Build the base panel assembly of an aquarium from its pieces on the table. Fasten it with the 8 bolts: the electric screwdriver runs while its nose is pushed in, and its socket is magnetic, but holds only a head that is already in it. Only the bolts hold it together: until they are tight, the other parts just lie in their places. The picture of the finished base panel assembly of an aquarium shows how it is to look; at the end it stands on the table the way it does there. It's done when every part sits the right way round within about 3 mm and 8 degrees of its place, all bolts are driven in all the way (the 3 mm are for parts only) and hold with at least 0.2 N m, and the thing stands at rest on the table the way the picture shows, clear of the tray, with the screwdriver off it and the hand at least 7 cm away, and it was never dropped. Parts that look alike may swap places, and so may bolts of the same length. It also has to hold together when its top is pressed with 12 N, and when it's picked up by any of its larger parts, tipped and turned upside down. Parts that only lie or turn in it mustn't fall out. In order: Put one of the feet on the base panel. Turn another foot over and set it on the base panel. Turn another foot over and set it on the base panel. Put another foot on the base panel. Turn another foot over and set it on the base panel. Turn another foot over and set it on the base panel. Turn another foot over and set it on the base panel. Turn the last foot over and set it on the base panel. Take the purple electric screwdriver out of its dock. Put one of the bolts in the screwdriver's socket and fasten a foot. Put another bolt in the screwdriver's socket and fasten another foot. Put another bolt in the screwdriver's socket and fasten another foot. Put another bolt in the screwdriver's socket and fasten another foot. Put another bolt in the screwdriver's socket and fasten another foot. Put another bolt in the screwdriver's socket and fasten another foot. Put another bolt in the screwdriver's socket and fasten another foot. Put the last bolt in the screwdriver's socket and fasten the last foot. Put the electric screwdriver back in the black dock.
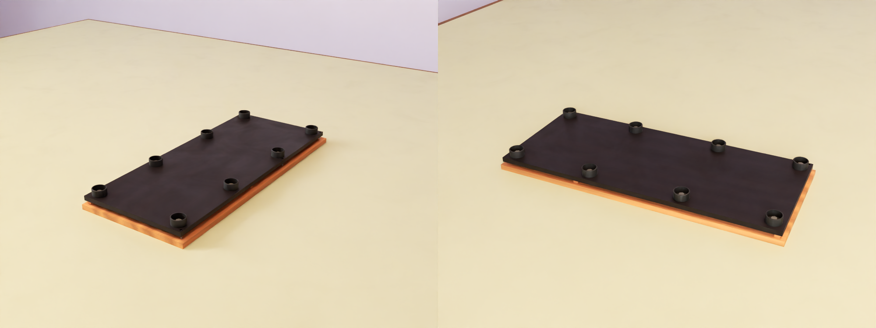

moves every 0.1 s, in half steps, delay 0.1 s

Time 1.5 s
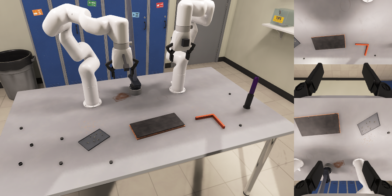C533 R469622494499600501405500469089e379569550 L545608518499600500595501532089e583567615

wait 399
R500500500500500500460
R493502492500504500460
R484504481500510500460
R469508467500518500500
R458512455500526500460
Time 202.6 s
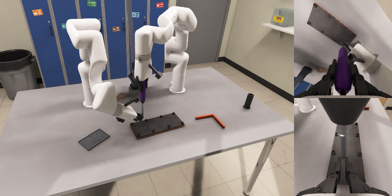C533 R491682483573558536545500410010e421569528 L496634485501600501448501415030e549570576

R496502498
R490504494
R485506490
R483510487498498504500
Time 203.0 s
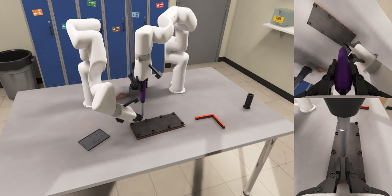C533 R489682483573558536545500410010e421569528 L495634485501600501448501415030e549570576

R486516487494496510500 L501500506
R489518490490494515500 L506502515
R496522498487490521500 L512508528
R503524501485488525500 L518518538
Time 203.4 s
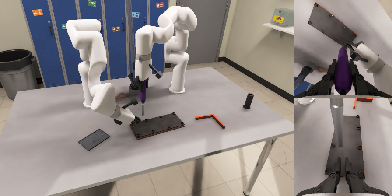C533 R487686481567565536547499412010e422569527 L496634487501600501448501415030e550569578

R509528504487490521500 L518532543
R509532504489492518500 L518544543
R507532505492494514500 L514548536
R506528503 L512550528
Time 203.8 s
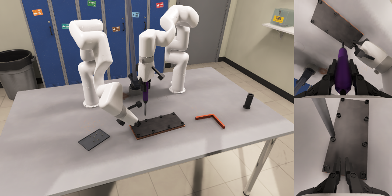C533 R488692481554577534554500416010e425570528 L500642496501600500448501415030e553566585

R501522502 L507542517
R500514500 L502534508
R502504499498500501500 L499522503
R500502500 L498512501
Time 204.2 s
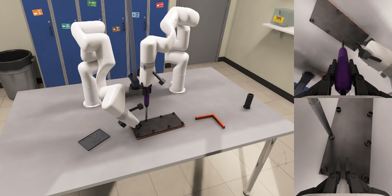C533 R489696481552578533554500416010e428571526 L501650499501600500448501415030e555566588

L500504500
hold
hold
hold
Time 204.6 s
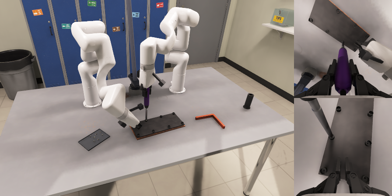C533 R489696481552579533555499416010e428571526 L501652499501600501448501415030e554566588

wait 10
R500502500
R500504500 L500500500
L500502500
L500506500
hold
L500504500
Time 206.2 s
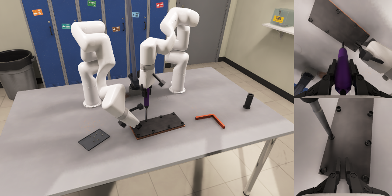C533 R489696481552579533555499416010e428571526 L501652499501600501448501415030e554566587

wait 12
R500506500
R500508500
hold
L499500498
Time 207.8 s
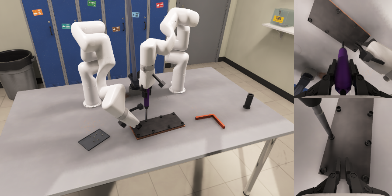C533 R489696481552579533555499416010e428571526 L501653499501600501448501415030e554566587

L499502498
L500504500
hold
hold
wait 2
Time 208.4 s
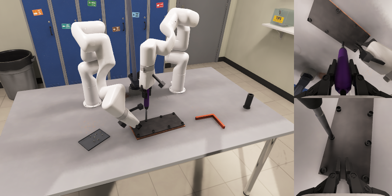C533 R489696481552579533555499416010e428571526 L501653499501600501448501415030e554566587

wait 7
L500502500
L500504500
L500508500
L500510500
L500512500
hold
hold
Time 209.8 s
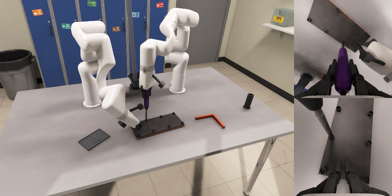C533 R489696481552579533555499416010e428571526 L501654499501600501448501415030e554566587

hold
hold
hold
hold
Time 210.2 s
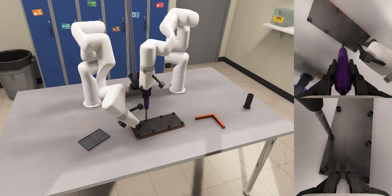C533 R489696481552579533555499416010e428571526 L501654499501600501448501415030e554566586

hold
L501510502
hold
hold
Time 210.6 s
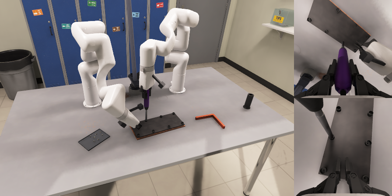C533 R489696481552579533555499416010e428571526 L501654499501600501448501415030e554566586

hold
hold
hold
hold
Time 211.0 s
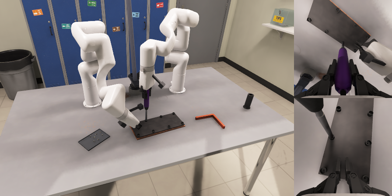C533 R489696481552579533555499416010e428571526 L501654499501600501448501415030e554566587

hold
hold
hold
L500508500
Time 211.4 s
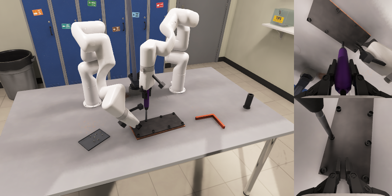C533 R489696481552579533555499416010e428571526 L501654499501600501448501415030e554566587

hold
L500510500
hold
hold
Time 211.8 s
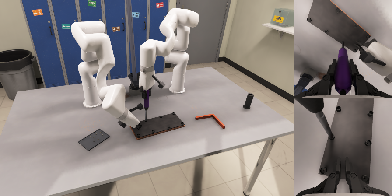C533 R489696481552579533555499416010e428571526 L501655499501600501448501415030e554566586

hold
hold
hold
L501508502
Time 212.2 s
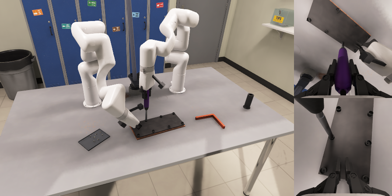C533 R489696481552579533555499416010e428571526 L501655499501600501448501415030e554566586

hold
hold
hold
hold
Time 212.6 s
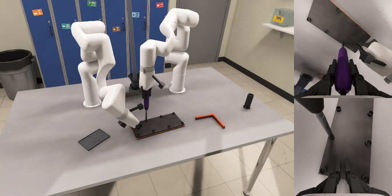C533 R489696481552579533555499416010e428571526 L501655499501600501449501414030e554566587

hold
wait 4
L500506500
L500498500
L500494500
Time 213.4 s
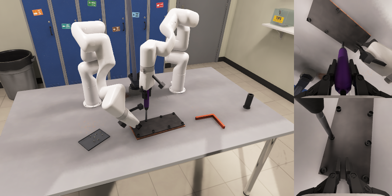C533 R489696481552579533555499416010e428571526 L501655499501600501448501415030e554566587

L500494500
L500494500
L500490500
L500482500
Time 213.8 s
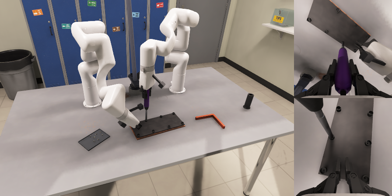C533 R489696481552579533555499416010e428571526 L501654499501600500448501415030e554566587

L499472498
L499466498
L500464500
L499466498
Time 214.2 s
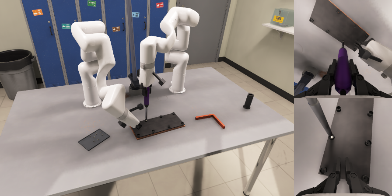C533 R489696481552579533555499416010e428571526 L501649499501600501448501415030e554566588

hold
L500496500
hold
hold
hold
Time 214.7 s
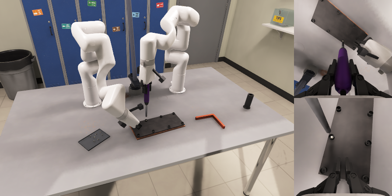C533 R489696481552579533555499416010e428571526 L501646499501600501448501415030e555566588

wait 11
R498502501
R498494501501500502497
R490484499499502505497
R481476495497502511503
R463480492496504521505
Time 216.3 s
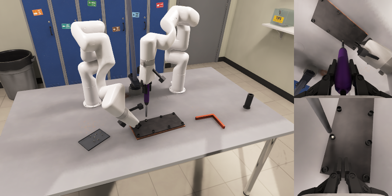C533 R488694481551580533554500416003e427571527 L501646499501600501448501415030e555566588

R450488490494508529500
R439494487490508534500
R432500486489510537500
R432500486489510537500
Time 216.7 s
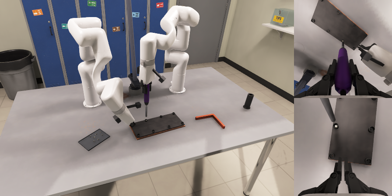C533 R478691479536589527549506413007e422568533 L501646499501600501448501415030e555566588

R430500487489510537500
R429500486487510538500
R431500485487510538500
R432500486486510536500
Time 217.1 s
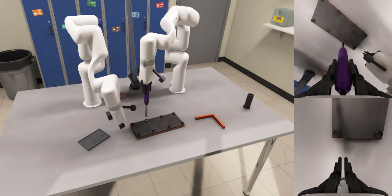C533 R464691477514597518540511409007e417566537 L501646499501600501448501415030e555566588

R429500486484512537500
R430500487484512537500
R431498485484512537500
R429498486483512535500
